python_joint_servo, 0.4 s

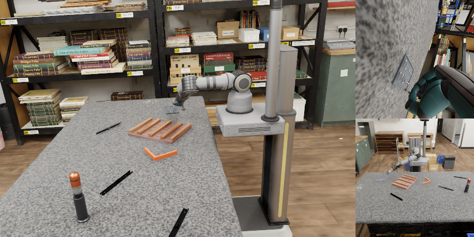R joints -11 86 -65 102 -24 -14 45, 376 -435 70, -39 -66 -64, 86 -50 0, 0, tips 15 33 90, 16 44 92, 5 37 58. Torso joints 572. Base. Camera 391 1540 743, 0 -93 -36, -100 2 -6
arm.servo_j([-0.188, 1.507, -1.130, 1.779, -0.415, -0.251, 0.784])
arm.gripper.move(0.000)
arm.move_thumb(0.015, 0.033, 0.090)
arm.move_index(0.016, 0.044, 0.092)
arm.move_middle(0.005, 0.037, 0.058)
torso.move(0.572)
base.move(0.000, 0.000, 0.000)

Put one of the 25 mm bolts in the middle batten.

arm.move_thumb(0.016, 0.034, 0.090)
arm.move_index(0.016, 0.042, 0.091)
base.move(0.001, 0.099, -0.002)
